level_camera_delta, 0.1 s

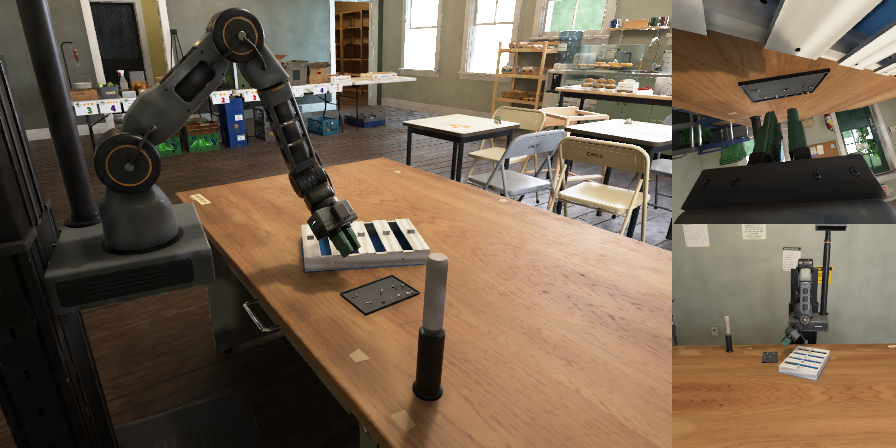R 23 428 900, 50 72 -48, 73 -6 68, 13. Base. Camera 514, -1 38 93, 100 2 0

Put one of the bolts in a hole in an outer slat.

R542505467492492496500 B500500500
